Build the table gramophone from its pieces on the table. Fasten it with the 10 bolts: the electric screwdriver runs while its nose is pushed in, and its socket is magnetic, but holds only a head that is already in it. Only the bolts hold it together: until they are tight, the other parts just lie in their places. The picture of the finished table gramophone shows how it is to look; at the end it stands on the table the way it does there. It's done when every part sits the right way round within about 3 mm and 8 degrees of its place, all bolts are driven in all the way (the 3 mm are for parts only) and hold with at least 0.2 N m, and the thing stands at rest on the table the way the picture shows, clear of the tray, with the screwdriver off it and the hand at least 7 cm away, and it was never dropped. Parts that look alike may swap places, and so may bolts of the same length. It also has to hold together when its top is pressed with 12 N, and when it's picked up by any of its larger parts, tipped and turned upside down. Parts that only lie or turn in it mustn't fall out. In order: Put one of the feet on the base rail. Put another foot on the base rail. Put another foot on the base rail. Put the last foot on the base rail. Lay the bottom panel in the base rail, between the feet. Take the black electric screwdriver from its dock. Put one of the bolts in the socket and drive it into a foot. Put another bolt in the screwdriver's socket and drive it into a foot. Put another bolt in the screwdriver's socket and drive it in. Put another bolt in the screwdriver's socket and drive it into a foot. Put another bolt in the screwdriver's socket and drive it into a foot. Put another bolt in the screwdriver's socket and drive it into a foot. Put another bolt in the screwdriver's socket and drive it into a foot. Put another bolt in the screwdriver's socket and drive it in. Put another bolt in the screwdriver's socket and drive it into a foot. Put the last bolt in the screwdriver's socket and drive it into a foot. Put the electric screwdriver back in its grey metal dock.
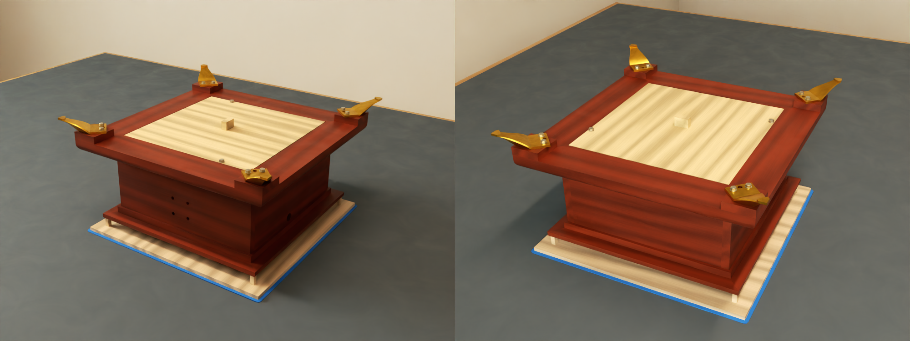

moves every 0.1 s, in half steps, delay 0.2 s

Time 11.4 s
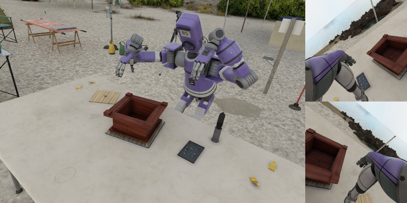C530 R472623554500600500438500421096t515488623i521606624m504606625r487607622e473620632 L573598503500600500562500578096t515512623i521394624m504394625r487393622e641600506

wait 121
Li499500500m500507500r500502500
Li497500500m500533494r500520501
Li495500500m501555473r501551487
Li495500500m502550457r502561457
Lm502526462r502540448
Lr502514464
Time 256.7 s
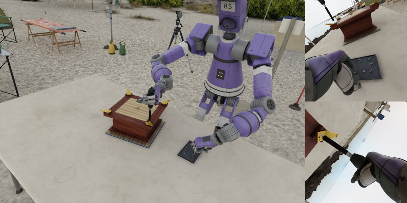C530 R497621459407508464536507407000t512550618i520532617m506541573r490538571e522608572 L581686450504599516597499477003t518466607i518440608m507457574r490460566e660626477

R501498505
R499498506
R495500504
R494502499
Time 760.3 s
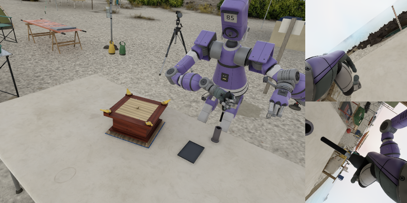C530 R611628468485510402599505485000t512551617i520532617m506540571r490539568e550632577 L634612424481594472552534578003t518466606i518440608m506456574r490460566e715610488

hold
hold
hold
hold
hold
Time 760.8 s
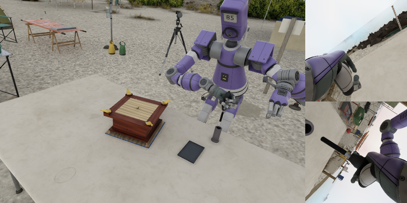C530 R611628469485510402599505485000t512551617i520532617m506540571r490539568e550632577 L634612425481594472552534578003t518466606i518440608m506456574r490460566e715610488

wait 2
R500504500
R501518498
R504530498
R505530496
R504524498
R501514498
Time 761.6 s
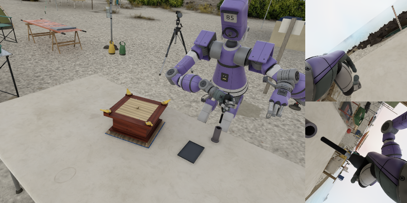C530 R611631468485510402599505485000t512551617i520532617m506540571r490539568e551633578 L634612424481594472552534578003t518466606i518440608m506456574r490460566e715610488

hold
hold
hold
hold
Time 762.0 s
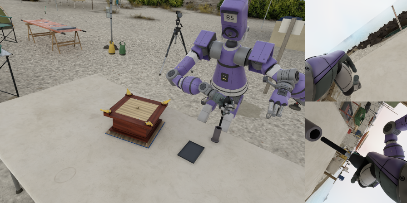C530 R612635468485509402599505485000t512551617i520532617m506540571r490539568e553635578 L634612424481594472552534578003t518466606i518440608m506456574r490460566e715610488

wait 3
R499502502
R498512503
R496524502
R496538502
R497546501
R500548500
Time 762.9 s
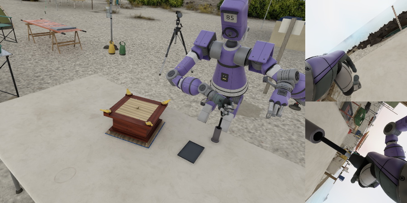C530 R611637468485509402599505485000t512551617i520532617m506540571r490539568e553636579 L634612425481594472552534578003t518466606i518440608m506456574r490460566e715610488

R502548501
R502552501
R500550500
R500540500
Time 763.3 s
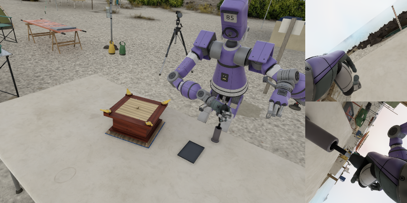C530 R611646468485509402599504485000t512551617i520532617m506540571r490539568e556640582 L634612424481594472552534578003t518466606i518440608m506456574r490460566e715610488

R502530501
R502514501
hold
hold
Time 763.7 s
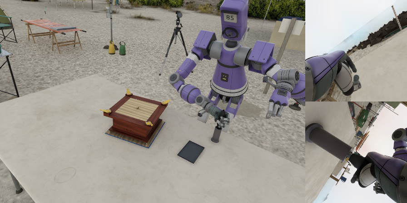C530 R611656468485509402599505485000t512551617i520532617m506540571r490539568e558643583 L634612424481594472552534578003t518466606i518440608m506456574r490460566e715610488

hold
R500500500
R499504502
R499508502
R500508500
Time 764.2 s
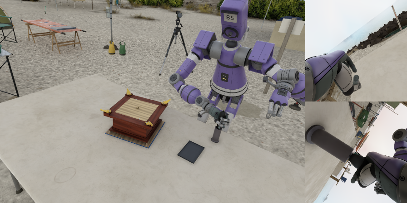C530 R611658468485509402599505485000t512551617i520532617m506540571r490539568e559644583 L634612424481594472552534578003t518466606i518440608m506456574r490460566e715610488

R501508498
R500510500
R499510502
R499508502
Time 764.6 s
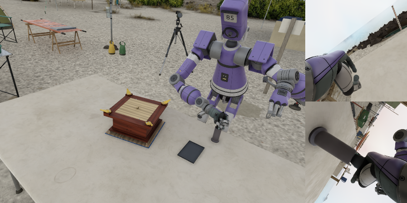C530 R611660468485510402599505485000t512551617i520532617m506540571r490539568e559644583 L634612424481594472552534578003t518466606i518440608m506456574r490460566e715610488

R500498500
R499498502
hold
hold
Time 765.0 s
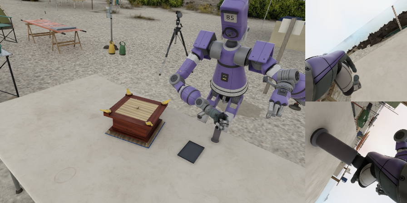C530 R611661468485510402599505485000t512551617i520532617m506540571r490539568e560644583 L634612425481594472552534578003t518466606i518440608m506456574r490460566e715610488

hold
hold
hold
R500500500500498500500t514517492i501494497
Rt512506499i498508505m500499505r500500499
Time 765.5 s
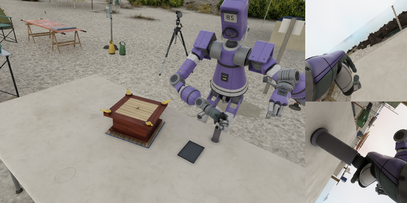C530 R611660468485509402599504485000t512551617i520532617m506540571r490539568e560645584 L634612424481594472552534578003t518466606i518440608m506456574r490460566e715610488

Rt509481509i496534511m499505527r500499516
Rt501457509i498558508m498536550r497520544
Rt500446507i501567505m497560547r497557551
R502500501t504452503i500556502m498554532r497561534
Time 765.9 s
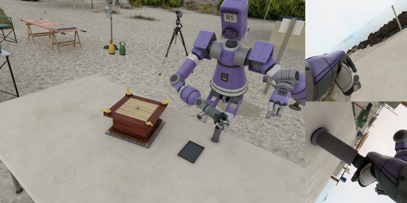C530 R611660468485509402599504486000t510550619i519538620m506541583r490537579e560644584 L634612425481594472552534578003t518466606i518440608m506456574r490460566e715610488

Rt504473496i503517497m500527505r500542508
Rt504486497i502508498m501515499r501517498
Rr501510498
Rr500506499
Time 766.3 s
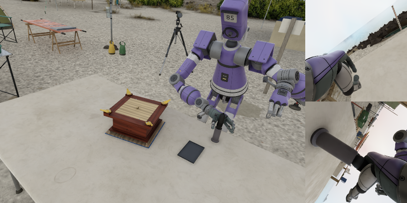C530 R611660468485509402599504486091t514493624i520601626m504598626r487599623e559644583 L634612425481594472552534578003t518466606i518440608m506456574r490460566e715610488

R503500511
R506498526t500499500
R508496539
R508496546
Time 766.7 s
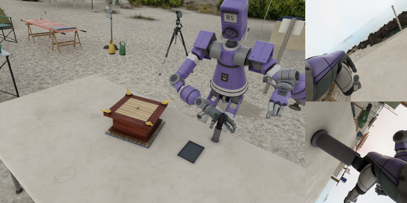C530 R611660469485510402599504486096t515488623i521604625m504607625r488606622e559644584 L634612424481594472552534578003t518466606i518440608m506456574r490460566e715610488

R509492556
R509488565
R510488570
R510488568
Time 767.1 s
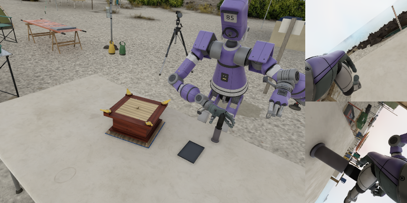C530 R613659481485510402599504486096t515488623i521604625m504607625r487606622e558647593 L634612424481594472552534578003t518466606i518440608m506456574r490460566e715610488

R506490554
R504494537
R502498517
hold
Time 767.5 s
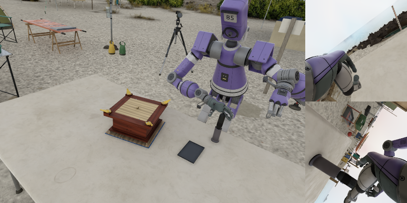C530 R615657494485510402599505486096t515488623i521604625m504607625r487607622e558650606 L634612425481594472552534578003t518466606i518440608m506456574r490460566e715610488

R500500500
hold
hold
hold
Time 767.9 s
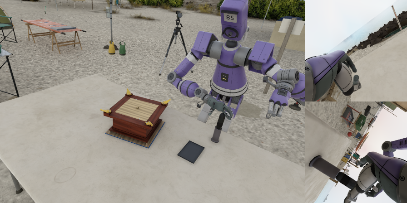C530 R615656496485509402599505486096t515488623i521604625m504607625r487607622e558650608 L634612425481594472552534578003t518466606i518440608m506456574r490460566e715610488

hold
hold
hold
hold
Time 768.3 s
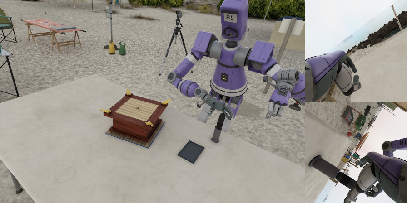C530 R615656496485509402599505486096t515488623i521604625m504607625r487607622e558650608 L634612425481594472552534578003t518466606i518440608m506456574r490460566e715610488

done
